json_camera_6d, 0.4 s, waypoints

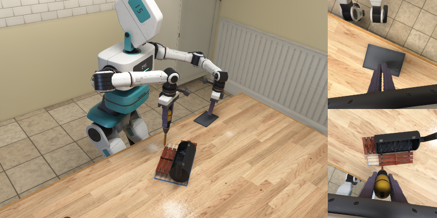R 15 66 1503, -6 83 55, -47 46 -75, 36. L 283 22 1871, -17 80 57, 27 -52 81, 6. Base. Camera 1094, 6 -83 -55
{"right": {"position": [0.015, 0.066, 1.503], "rotation": [0.878, 0.309, -0.366, -0.475, 0.461, -0.750], "gripper": 0.036}, "left": {"position": [0.283, 0.022, 1.871], "rotation": [-0.947, -0.294, 0.127, 0.270, -0.517, 0.813], "gripper": 0.006}, "base": [0.000, 0.000, 0.000]}

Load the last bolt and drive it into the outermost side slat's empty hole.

{"right": {"position": [0.015, 0.065, 1.502], "rotation": [0.877, 0.307, -0.369, -0.477, 0.461, -0.748], "gripper": 0.026}, "left": {"position": [0.324, 0.020, 1.905], "rotation": [-0.773, -0.262, 0.577, 0.632, -0.397, 0.666], "gripper": 0.008}, "base": [0.000, 0.000, 0.000]}
